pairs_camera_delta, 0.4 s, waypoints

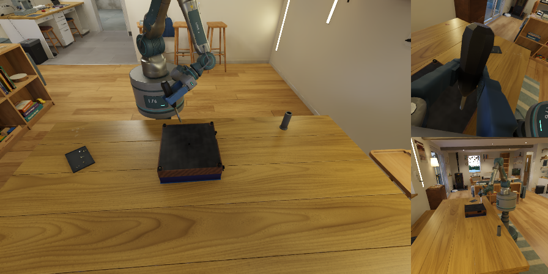R -179 -175 851, -73 68 -3, -48 -49 72, 31. Base. Camera 1467, 2 -75 -67

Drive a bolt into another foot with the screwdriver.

position x=+147 y=-30 z=+26 rotation rx=-2.5 ry=-19.4 rz=-1.6 grip=-31 | base forward=+0 left=+0 turn_left=+0.0
